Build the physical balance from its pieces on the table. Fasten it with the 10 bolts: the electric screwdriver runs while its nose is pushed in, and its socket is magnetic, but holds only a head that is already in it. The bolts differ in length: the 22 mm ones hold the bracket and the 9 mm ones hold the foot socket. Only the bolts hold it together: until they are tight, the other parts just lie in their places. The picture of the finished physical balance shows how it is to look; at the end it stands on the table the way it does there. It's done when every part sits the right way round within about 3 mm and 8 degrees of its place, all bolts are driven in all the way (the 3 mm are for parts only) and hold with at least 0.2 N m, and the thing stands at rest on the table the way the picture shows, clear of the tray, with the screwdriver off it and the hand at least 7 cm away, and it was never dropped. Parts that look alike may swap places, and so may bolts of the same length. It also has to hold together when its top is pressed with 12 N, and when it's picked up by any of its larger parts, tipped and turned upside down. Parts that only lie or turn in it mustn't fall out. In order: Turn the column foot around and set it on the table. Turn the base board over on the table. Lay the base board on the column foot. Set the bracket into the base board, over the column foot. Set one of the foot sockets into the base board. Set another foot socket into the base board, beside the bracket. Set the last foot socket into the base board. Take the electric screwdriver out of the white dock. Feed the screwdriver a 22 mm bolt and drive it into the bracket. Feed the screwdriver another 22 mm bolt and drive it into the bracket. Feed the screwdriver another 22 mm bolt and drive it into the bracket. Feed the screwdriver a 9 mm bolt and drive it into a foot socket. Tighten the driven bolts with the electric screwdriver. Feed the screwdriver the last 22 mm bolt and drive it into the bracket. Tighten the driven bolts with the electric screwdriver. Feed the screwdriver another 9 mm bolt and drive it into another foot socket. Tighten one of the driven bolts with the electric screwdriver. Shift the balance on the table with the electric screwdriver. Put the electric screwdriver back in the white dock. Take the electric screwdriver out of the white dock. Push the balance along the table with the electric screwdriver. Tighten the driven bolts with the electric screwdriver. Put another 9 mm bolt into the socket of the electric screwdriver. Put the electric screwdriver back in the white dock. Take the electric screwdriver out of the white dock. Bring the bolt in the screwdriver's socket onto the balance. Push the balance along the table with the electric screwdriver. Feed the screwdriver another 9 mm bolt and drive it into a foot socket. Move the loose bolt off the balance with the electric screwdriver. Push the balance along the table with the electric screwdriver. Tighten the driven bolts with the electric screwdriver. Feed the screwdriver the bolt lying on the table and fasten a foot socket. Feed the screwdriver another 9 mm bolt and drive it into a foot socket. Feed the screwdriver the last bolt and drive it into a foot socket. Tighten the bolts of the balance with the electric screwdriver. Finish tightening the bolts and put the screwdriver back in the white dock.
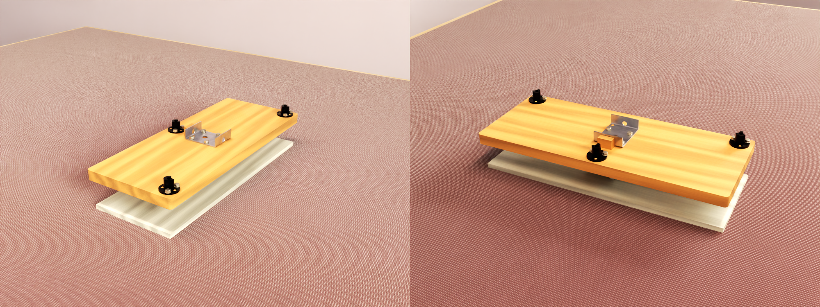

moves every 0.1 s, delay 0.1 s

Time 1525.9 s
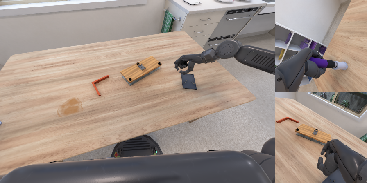C558 R560600349472595485447498585002t517535606i518559607m506543574r490540566l478539560e629542272 L297595278503597475599494488008t517467624i524437626m506451620r490457556l478458551e362549220 E497553

hold
hold
hold
hold
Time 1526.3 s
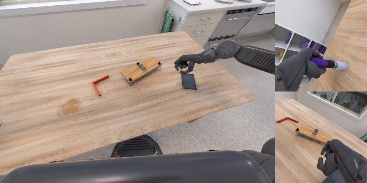C558 R560600349472595485447498585002t517535606i518559607m506543574r490540566l478539560e629542272 L297595278503597475599494488008t517467624i524437626m506451620r490457556l478458551e362549220 E497553

hold
hold
hold
hold
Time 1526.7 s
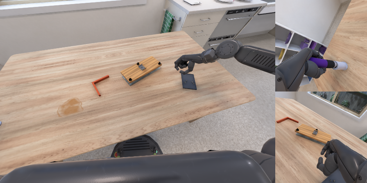C558 R560600349472595485447498585002t517535606i518559607m506543574r490540566l478539560e629542272 L297595278503597475599494488008t517467624i524437626m506451620r490457556l478458551e362549220 E497553

hold
hold
hold
Lt503480493
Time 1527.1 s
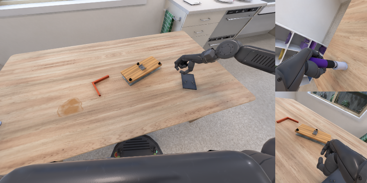C558 R560600349472595485447498585002t517535606i518559607m506543574r490540566l478539560e629542272 L297595278503597475599494488008t517467624i524437626m506451620r490457556l478458551e362549220 E497553

hold
hold
Lt504478492i496522491m500502499
hold
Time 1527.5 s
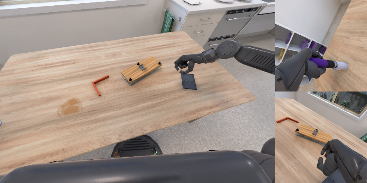C558 R560600349472595485447498585002t517535606i518559607m506543574r490540566l478539560e629542272 L297595278503597475599494488007t516467624i524437626m506451620r490457556l478458551e362549220 E497553

Lm500502500
hold
Li498521492
hold
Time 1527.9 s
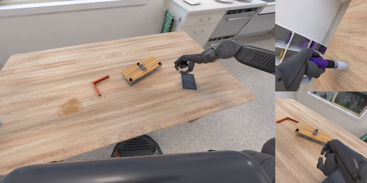C558 R560600349472595485447498585002t517535606i518559607m506543574r490540566l478539560e629542272 L297595278502597475599494488003t515464623i522439625m506453620r490457556l478458551e362549220 E497553

hold
Li497521491
hold
hold
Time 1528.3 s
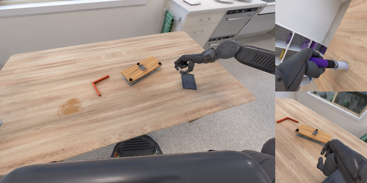C558 R560600349472595485447498585002t517535606i518559607m506543574r490540566l478539560e629542272 L297595278502597474599495488002t515464623i524439626m506453620r490457556l478458551e362549220 E497553

hold
hold
hold
Lt506482494
